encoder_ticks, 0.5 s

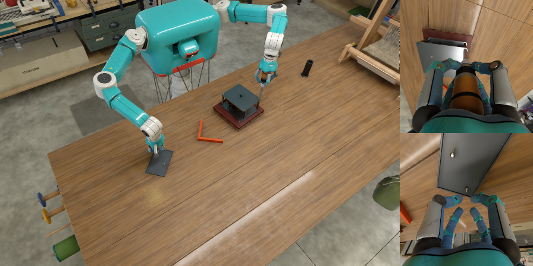R joints 70 65 -72 73 -79 89 0, 495 -403 826, -22 10 -97, -91 -37 17, 24, tips 0 -19 123, 19 0 123, 0 19 123, -18 0 123. L joints 98 48 -74 78 -79 94 113, 541 183 1003, 3 -1 -100, 47 88 0, 28, tips 0 20 122, 21 0 121, 0 -21 122, -20 0 122. Torso joints 376. Base. Camera 1206 -613 1845, -52 33 -79, 53 85 0
2842,2788,1226,2877,1155,3062,2043,24,0,-19,123,19,0,123,0,19,123,-18,0,123,3162,2594,1201,2940,1148,3119,3337,28,0,20,122,21,0,121,0,-21,122,-20,0,122,376,0,0,2048

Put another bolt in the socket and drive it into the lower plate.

2839,2783,1224,2872,1153,3059,2041,25,0,-19,123,19,0,123,0,19,123,-18,0,123,3126,2585,1246,2941,1113,3141,3340,13,2,0,111,-11,-2,100,9,10,102,0,-2,111,379,0,0,2048
